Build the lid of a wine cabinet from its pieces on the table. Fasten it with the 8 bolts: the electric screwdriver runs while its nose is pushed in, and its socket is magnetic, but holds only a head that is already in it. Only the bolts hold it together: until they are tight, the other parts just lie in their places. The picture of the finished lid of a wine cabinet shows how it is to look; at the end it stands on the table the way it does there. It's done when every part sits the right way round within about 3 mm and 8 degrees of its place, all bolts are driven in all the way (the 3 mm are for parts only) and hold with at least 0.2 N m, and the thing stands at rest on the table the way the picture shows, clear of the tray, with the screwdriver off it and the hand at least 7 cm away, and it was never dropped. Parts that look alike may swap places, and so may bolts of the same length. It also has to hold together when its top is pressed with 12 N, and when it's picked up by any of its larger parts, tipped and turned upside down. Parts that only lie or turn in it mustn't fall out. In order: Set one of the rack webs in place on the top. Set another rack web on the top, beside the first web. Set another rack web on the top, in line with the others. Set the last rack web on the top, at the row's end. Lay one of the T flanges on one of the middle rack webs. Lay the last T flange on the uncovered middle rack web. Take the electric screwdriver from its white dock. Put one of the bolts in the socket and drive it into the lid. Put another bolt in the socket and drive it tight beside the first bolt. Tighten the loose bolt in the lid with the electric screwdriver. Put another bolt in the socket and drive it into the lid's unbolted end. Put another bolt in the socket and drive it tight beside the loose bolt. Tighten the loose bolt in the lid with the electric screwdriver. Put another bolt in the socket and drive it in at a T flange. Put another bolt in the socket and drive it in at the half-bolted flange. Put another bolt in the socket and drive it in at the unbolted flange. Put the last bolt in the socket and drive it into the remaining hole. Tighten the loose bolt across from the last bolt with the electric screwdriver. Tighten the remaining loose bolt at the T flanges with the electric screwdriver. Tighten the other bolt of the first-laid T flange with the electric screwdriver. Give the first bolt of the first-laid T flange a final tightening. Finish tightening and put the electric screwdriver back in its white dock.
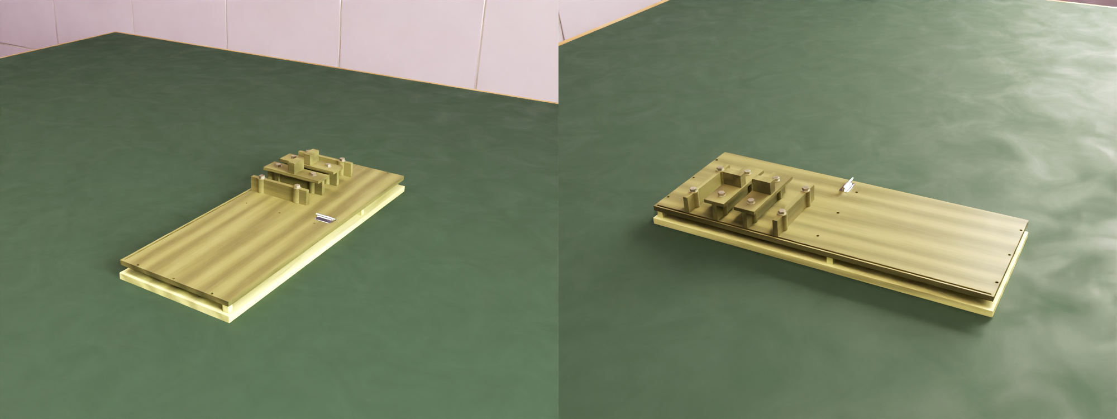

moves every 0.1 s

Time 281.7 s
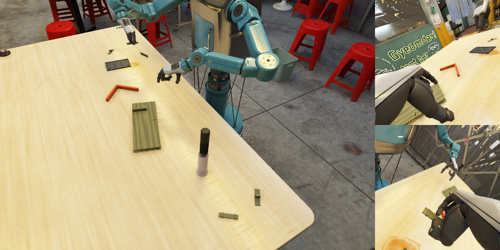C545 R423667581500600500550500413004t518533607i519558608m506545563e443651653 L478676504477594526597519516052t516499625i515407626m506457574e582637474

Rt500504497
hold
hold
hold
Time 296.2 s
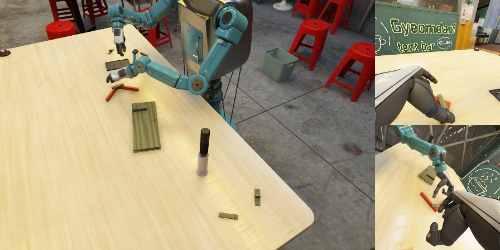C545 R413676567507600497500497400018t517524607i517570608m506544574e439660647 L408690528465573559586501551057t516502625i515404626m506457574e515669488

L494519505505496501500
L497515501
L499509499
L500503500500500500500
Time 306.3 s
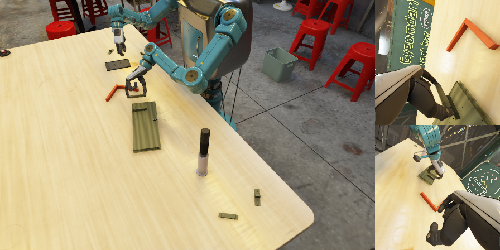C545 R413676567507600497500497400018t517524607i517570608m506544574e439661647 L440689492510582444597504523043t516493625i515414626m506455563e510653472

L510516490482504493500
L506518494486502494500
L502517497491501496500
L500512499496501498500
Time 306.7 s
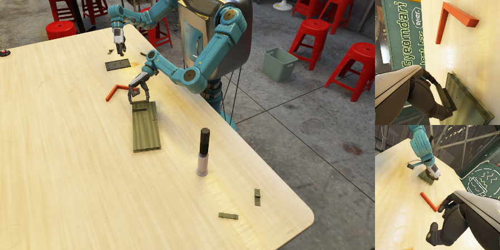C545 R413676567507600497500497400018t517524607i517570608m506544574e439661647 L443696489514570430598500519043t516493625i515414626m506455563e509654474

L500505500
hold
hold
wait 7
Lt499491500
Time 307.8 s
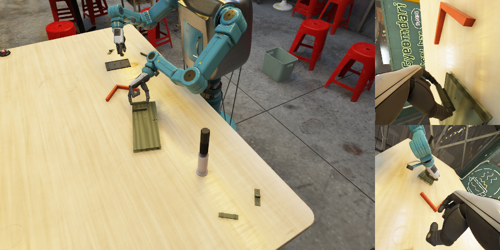C545 R413676567507600497500497400018t517524607i517570608m506544574e439661647 L443696489513570430598500519043t516493625i515414626m506455563e509654474

hold
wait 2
Lt501492500
hold
hold
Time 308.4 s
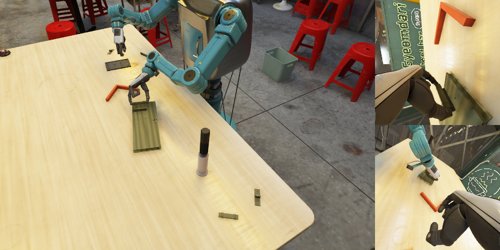C545 R413676567507600497500497400018t517524607i517570608m506544574e439661647 L443696489513570430598500519043t515493625i515414626m506455563e509654474

hold
L500503500
L499508500500501500500
L499511501
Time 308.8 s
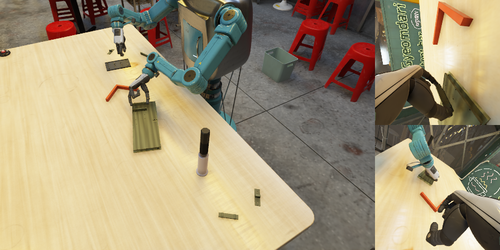C545 R413676567507600497500497400018t517524607i517570608m506544574e439661647 L442698489513570429598500518043t515493625i515414626m506455563e510655474

L499510501500501500500
L500506500
hold
hold
L500500500
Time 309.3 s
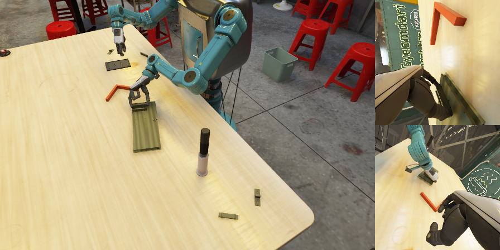C545 R413676567507600497500497400018t517524607i517570608m506544574e439661647 L442700489512570429598500517043t515493625i515414626m506455563e510656475

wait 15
L500501500
hold
L499502501
hold
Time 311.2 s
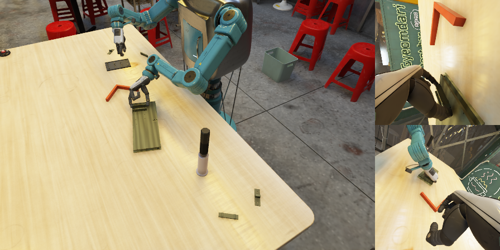C545 R413676567507600497500497400018t517524607i517570608m506544574e439661647 L442701489512570429599500517043t515493625i515414626m506455563e510656475

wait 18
Lt500496500i500504500
Lt501500500i500501500
Lt500501500i500499500
Lt500502500i500498500
Lt500502500i500498500
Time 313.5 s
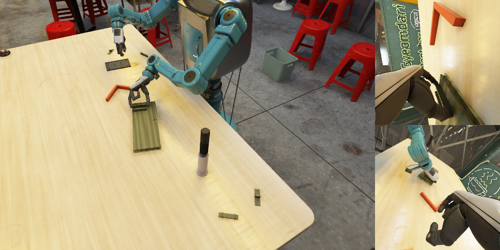C545 R413676567507600497500497400018t517524607i517570608m506544574e439661647 L442701489512570429598500517046t516495625i515412626m506455563e510656475

Lt500503500i500497500
Lt500503500i500496500m500501502
Lt499503500i500496500m500501506
hold
Lt500502500m500500506
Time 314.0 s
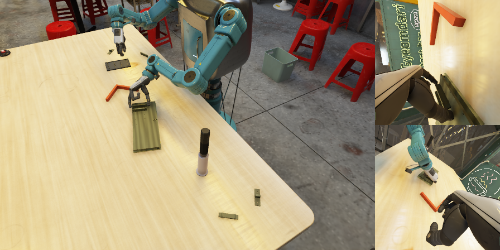C545 R413676567507600497500497400018t517524607i517570608m506544574e439661647 L442701489512570429599500517051t515498625i515408626m506456568e510656475

L500496500m500500506
L500490500
L500484500m500500503
L500480500
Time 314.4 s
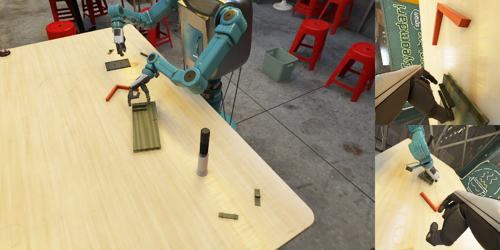C545 R413676567507600497500497400018t517524607i517570608m506544574e439661647 L442697489512570429599500517053t515499625i515407626m506456573e510655474

L500484500e496491497
L500492500
L500498500
hold
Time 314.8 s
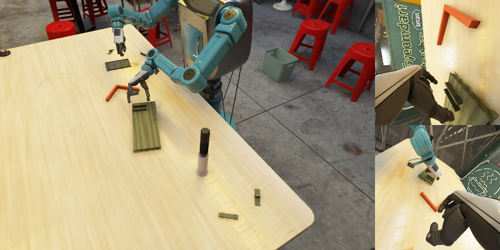C545 R413676567507600497500497400018t517524607i517570608m506544574e439660647 L442693489512570429598500517053t515499625i515407626m506456574e509652473

hold
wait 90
L500498500502500500500t500502500i501497500
L500493499508499502500
L500489498515499503500i500498500
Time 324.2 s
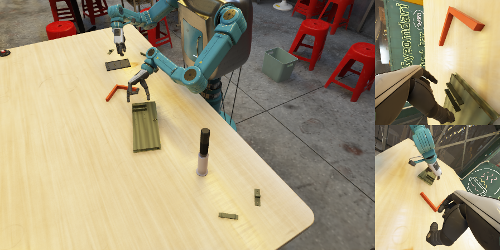C545 R413676567507600497500497400018t517524607i517570608m506544574e439660647 L442691489512575435598500518056t515501625i515405626m506456574e510652472

L501488496518499504500
L501488497518498504500
L501489498518498504500
L500490498518499504500
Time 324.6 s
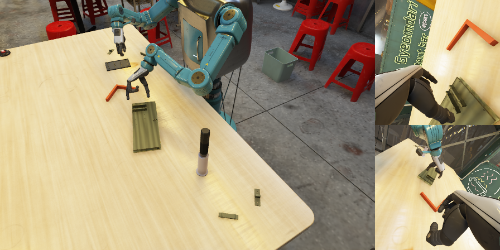C545 R413676567507600497500497400018t517524607i517570608m506544574e439660647 L442687489508590457598501520056t515501625i515405626m506456574e516651467

L500490497518499504500
L500489497518498504500
L500489497518498504500
L500490497515499503500e513496490
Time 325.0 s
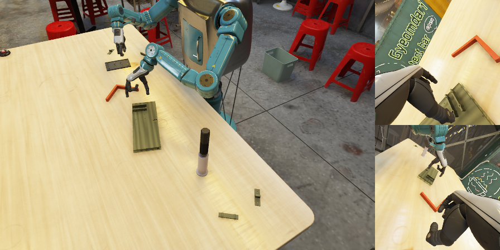C545 R413676567507600497500497400018t517524607i517570608m506544574e439660647 L442683489503598481597501523056t515501625i515405626m506456574e523651463

L500494498509499502500
hold
hold
hold
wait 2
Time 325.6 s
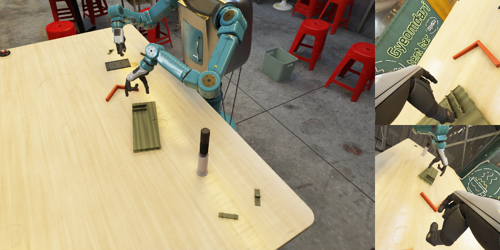C545 R413676567507600497500497400018t517524607i517570608m506544574e439660647 L442682489502599486597501523056t515501625i515405626m506456574e524650461

B498499495
B493496482
B487492466
R501500502500500500500 B481488452
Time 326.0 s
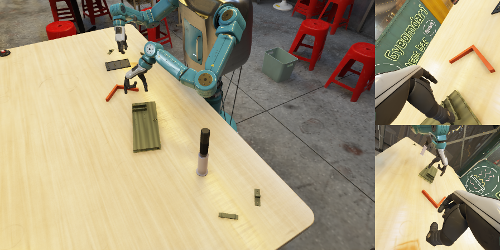C545 R414676576507600497495497400018t517524607i517570608m506544574e444660655 L439682497502599486598501518056t515501625i515405626m506456574e520650465

B477486441
B474485434
R500499500 B473485431
B474485432
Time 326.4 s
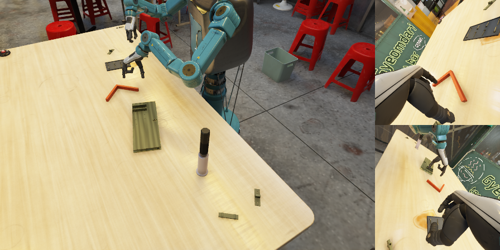C545 R422676612506600495476497403018t517524607i517570608m506544574e467660683 L431682529499599486600501499056t515501625i515405626m506456574e504650482

B476486437
B480488447
B485490459
B490494474
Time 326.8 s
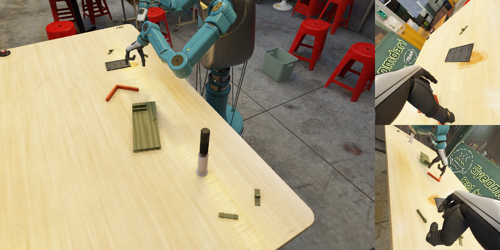C545 R434676640505600494460497408018t517524607i517570608m506544574e490660703 L429682557497599486598501482056t515501625i515405626m506456574e493650498

B496498489
hold
hold
hold
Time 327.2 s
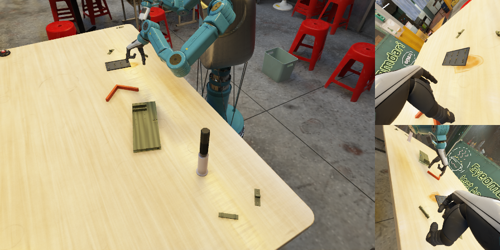C545 R435676643505600495458497409018t517524607i517570608m506544574e493660704 L429682559496599486598501480056t515501625i515405626m506456574e492650500

hold
L500500500
hold
hold
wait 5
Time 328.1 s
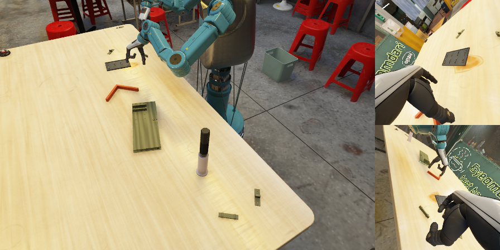C545 R435676643505600495458497409018t517524607i517570608m506544574e493660705 L429682560496599486598501480056t515501625i515405626m506456574e492650500

L500501502
L500502508502501499500
L499503516504502498500
L499503526507504497500
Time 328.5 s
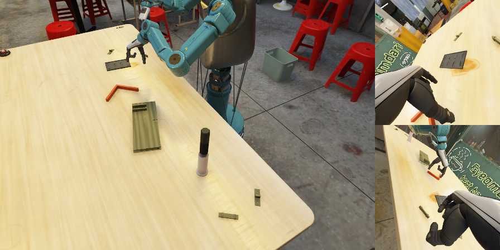C545 R435676643505600495458497409018t517524607i517570608m506544574e493660705 L429683564498600490598500478056t515501625i515405626m506456574e491651502

L499503534510505495500
L499504541513507494500
L500504545514507493500
L500503545515508493500
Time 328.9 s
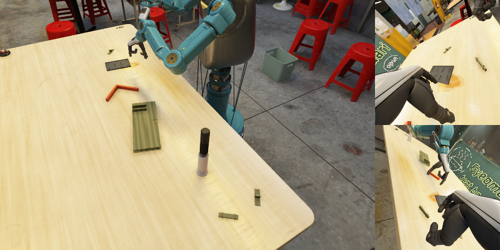C545 R435676643505600495458497409018t517524607i517570608m506544574e493660705 L429685582507599508595496469056t515501625i515405626m506456574e488654510

L500503544515508493500
L499504542515508494500
L499505541515507494500
L498505538515507493500e496504520
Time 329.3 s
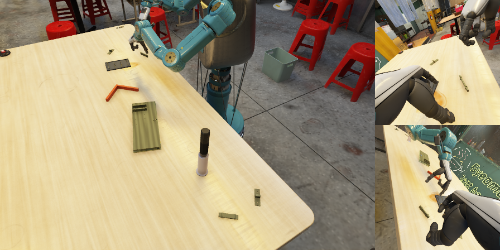C545 R435676643505600495458497409018t517524607i517570608m506544574e493660705 L429686601519594528590495457056t515501625i515405626m506456574e486657520

L499506536515507493500
L499508535515507493500
L500511533515508493500
L500512530515508494500
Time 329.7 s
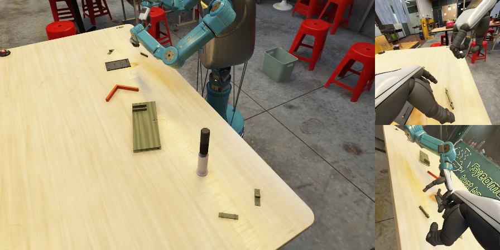C545 R435676643505600495458497409018t517524607i517570608m506544574e493660705 L429690616532584544584496446056t515501625i515405626m506456574e485659529

L500515526515507494500
L500518521514507494500
L499519514511505495500
L499518507507503497500
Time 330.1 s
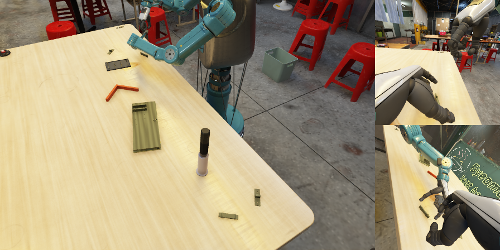C545 R435676643505600495458497409018t517524607i517570608m506544574e493660705 L430696624543572554579499438056t515501625i515405626m506456574e485661539

L500513502
L500507500501500499500
L500502499500500500500
hold
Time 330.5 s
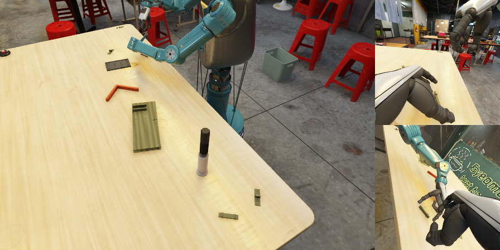C545 R435676643505600495458497409018t517524607i517570608m506544574e493660705 L430699624544571555578500438056t515501625i515405626m506456574e486662541

hold
L500500500
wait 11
L499503498
L498508496
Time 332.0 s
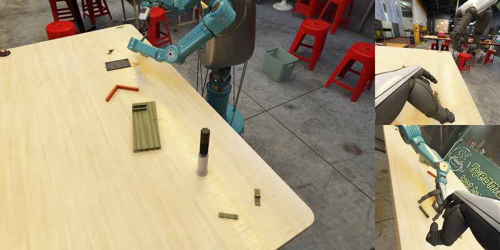C545 R435676643505600495458497409018t517524607i517570608m506544574e493660705 L429700623544571555578500438056t515501625i515405626m506456574e486662541

L499511496
L500512497
L501511499
L500509500
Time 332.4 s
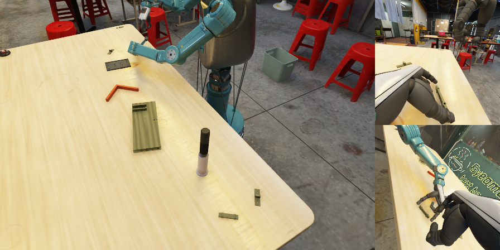C545 R435676643505600495458497409018t517524607i517570608m506544574e493660705 L429704622544571555578500438056t515501625i515405626m506456574e486663542

L500505500
hold
L500501500
hold
